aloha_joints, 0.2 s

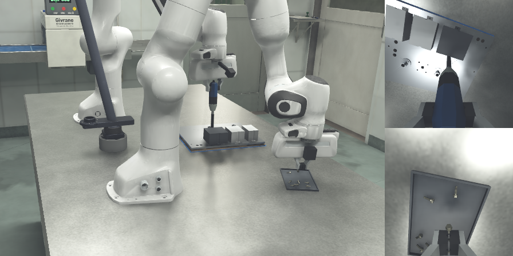R joints -5 20 -3 144 20 17 76, 505 -434 45, 0 8 -100, 97 -23 -2, 2. L joints 56 2 -4 138 4 38 -28, 371 -36 209, 0 -7 -100, -97 -24 2, 30. Camera -304 -1487 591, 36 88 -32, 93 -37 3
[0.973, 0.027, -0.077, 2.401, 0.076, 0.664, -0.484, 0.38, -0.088, 0.353, -0.049, 2.519, 0.347, 0.294, 1.333, 0.02]

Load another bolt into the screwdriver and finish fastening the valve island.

[0.972, 0.033, -0.076, 2.405, 0.077, 0.650, -0.485, 0.00, -0.272, 0.300, 0.160, 2.541, 0.598, 0.398, 1.078, 0.00]
